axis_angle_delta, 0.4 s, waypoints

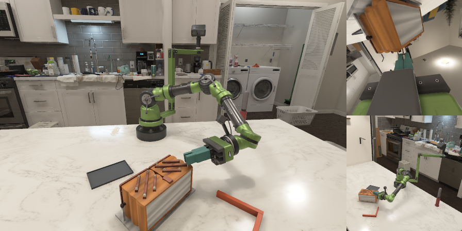R 403 -234 134, -53 -84 -13, 83 -55 13, 5. Camera 634 -599 417, -59 74 -33, 78 62 0

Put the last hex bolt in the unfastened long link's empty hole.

position: -0.2 0.2 -0.1; rotation: 0.79 0.18 -0.58 0.5; gripper: 0.0
